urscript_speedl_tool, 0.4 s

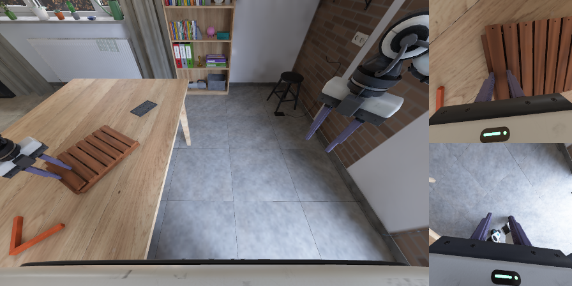R 313 323 279, 0 100 0, 65 0 -76, 50. L -632 531 290, 9 98 15, 48 -17 86, 35. Base. Head 0 50. Camera 580, 0 77 64, 100 0 0

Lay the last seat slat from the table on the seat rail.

speedl(in_tool([0.000, 0.000, 0.000, 0.00, 0.00, 0.00]), a=5) # right
rq_move(155) # right
speedl(in_tool([0.001, -0.002, 0.007, 0.00, 0.00, 0.00]), a=5) # left
rq_move(205) # left
set_base([0.000, 0.000, 0.000])
set_head([0.00, 0.00])
